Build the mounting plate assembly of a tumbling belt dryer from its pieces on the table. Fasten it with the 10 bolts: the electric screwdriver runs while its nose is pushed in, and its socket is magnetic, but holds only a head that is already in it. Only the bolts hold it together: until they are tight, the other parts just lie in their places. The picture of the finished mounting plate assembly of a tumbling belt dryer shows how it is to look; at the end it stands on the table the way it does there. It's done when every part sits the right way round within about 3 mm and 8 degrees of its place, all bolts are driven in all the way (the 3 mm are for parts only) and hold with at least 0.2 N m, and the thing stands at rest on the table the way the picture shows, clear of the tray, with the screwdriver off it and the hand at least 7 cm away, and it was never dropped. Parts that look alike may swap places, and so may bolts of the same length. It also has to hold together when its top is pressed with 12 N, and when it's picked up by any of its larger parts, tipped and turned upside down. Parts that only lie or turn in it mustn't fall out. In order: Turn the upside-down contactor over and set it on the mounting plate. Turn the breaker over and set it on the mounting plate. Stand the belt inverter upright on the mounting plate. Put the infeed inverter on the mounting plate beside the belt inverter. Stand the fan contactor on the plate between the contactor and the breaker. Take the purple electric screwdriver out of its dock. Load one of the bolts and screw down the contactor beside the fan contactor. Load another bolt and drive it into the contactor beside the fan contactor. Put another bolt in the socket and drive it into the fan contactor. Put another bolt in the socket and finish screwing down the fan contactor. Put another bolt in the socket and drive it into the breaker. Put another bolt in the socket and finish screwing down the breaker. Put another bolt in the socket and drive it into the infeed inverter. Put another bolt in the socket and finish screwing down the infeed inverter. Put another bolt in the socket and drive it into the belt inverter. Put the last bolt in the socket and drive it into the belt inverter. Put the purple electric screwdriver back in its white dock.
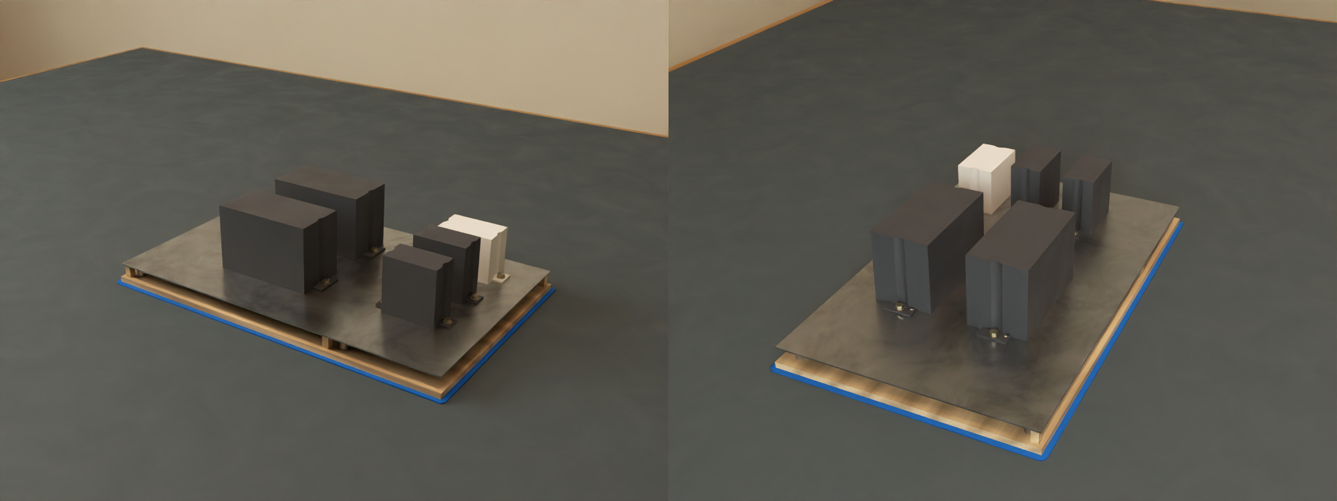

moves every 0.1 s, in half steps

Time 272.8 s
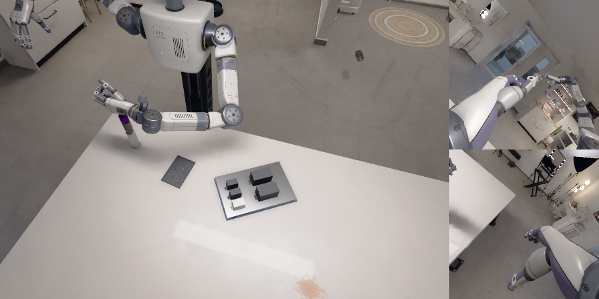C556 R313652489500600500471500404096t515488623i521606624m504606625r487607622l472604602e339625590 L395669438460491591590514541000t573415586i523423607m505414613r487433601l471444587e510702430

Lt490481487i500498496m500503496r500487507
Lt494493496m500501499r500492503l498492503
Lt497498499l499496501
Lt498500501
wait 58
L500502500
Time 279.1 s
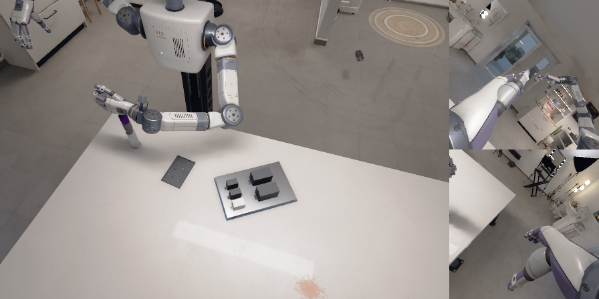C556 R313652489500600500471500404096t515488623i521606624m504606625r487607622l472604602e339625590 L395669438460491591590514541000t564405580i523420604m505416611r487422606l468431591e510702430

L500510500
L498520500e492520512
L498538500
L498554502
L498564500500502500500
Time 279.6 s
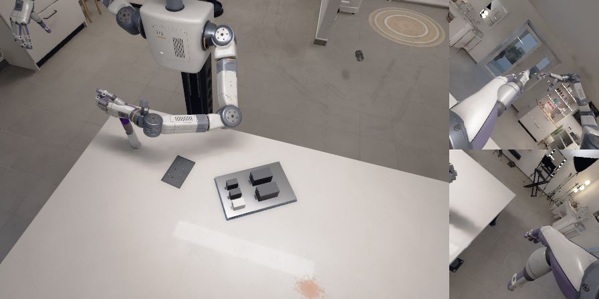C556 R313652489501600500471500404096t515488623i521606624m504606625r487607622l472604602e339625590 L395676438460491591590514541000t564405580i523420604m505416611r487422606l468431591e509707433

L500568500
L498570500
L498570500
L498566500
L500560502
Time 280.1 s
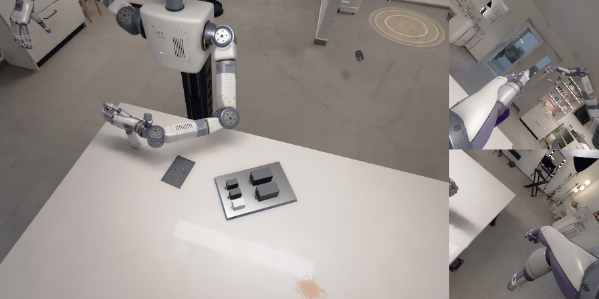C556 R313652489500600500471500404096t515488623i521606624m504606625r487607622l472604602e339625590 L394694438461491592591514540000t564405580i523420604m505416611r487422606l468431591e507715439

L498546508
L494532512
L494516514
L494508516
L496504514
